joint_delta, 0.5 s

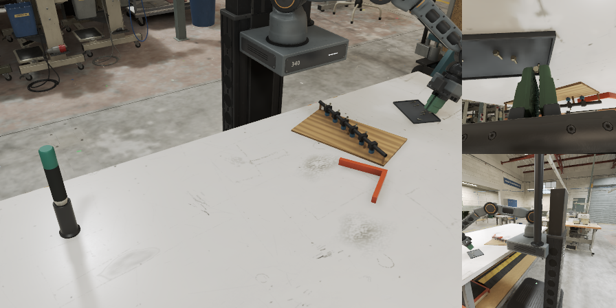R joints -32 73 55 -22 73 141, 553 228 45, -8 -46 -89, 99 -17 -1, 6. Torso joints 525. Base. Camera 1317 -970 732, -71 41 -57, 50 86 -1

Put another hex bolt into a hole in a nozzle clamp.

R517466535529506462494 B500500500
